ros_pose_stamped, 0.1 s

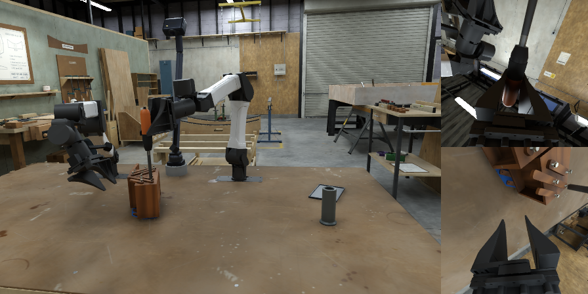R 496 -54 118, 9 52 -85, -6 86 51, 40. L 468 72 271, 87 -49 -10, 49 87 0, 29. Camera 1331 450 419, -96 -17 -21, -17 99 -3
right_pose: {position: {x: 0.4956, y: -0.0541, z: 0.1178}, orientation: {x: -0.019, y: 0.962, z: 0.268, w: 0.053}}
right_gripper: {position: 0.0402}
left_pose: {position: {x: 0.4679, y: 0.0720, z: 0.2712}, orientation: {x: 0.189, y: 0.717, z: -0.172, w: 0.648}}
left_gripper: {position: 0.0295}

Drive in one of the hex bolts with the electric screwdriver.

right_pose: {position: {x: 0.4954, y: -0.0540, z: 0.1178}, orientation: {x: -0.019, y: 0.962, z: 0.268, w: 0.053}}
left_gripper: {position: 0.0195}
